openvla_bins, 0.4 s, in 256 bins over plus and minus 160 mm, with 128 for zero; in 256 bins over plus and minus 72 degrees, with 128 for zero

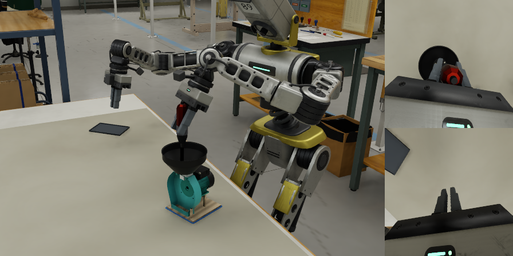R -290 -87 1612, -16 96 24, 67 28 -69, 9. L -38 -1 1204, -44 89 12, -46 -33 82, 30. Base. Camera 724, 1 -93 -38

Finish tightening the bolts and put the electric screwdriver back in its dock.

128 128 128 128 128 128 22 139 122 113 128 128 128 0 128 128 128
